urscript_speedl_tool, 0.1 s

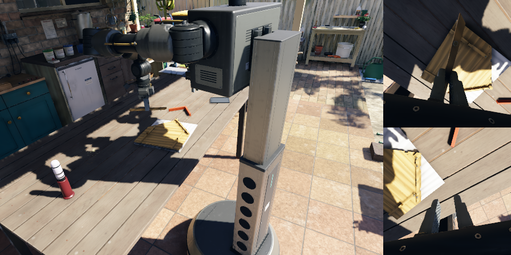R 1 531 1334, 0 100 0, 71 0 71, 25. L -254 532 1105, 0 100 0, -2 0 100, 9. Base. Camera 767, -2 51 86, 100 4 0

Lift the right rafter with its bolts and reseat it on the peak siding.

speedl(in_tool([-0.018, 0.051, 0.000, 0.05, -0.05, 0.12]), a=5) # right
rq_move(196) # right
speedl(in_tool([-0.025, 0.041, -0.008, 0.01, -0.01, 0.10]), a=5) # left
rq_move(255) # left
set_base([0.000, 0.000, -0.59])
